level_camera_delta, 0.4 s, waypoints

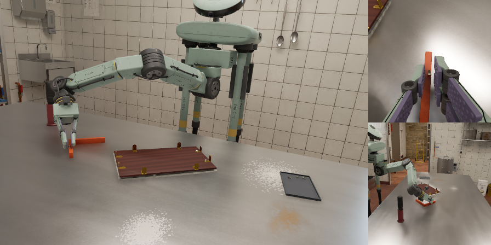R -372 362 882, 35 62 -70, -90 0 -44, 13. Base. Camera 403, 2 29 96, 100 -8 0

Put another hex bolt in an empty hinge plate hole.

R497507509454500478500 B500500500
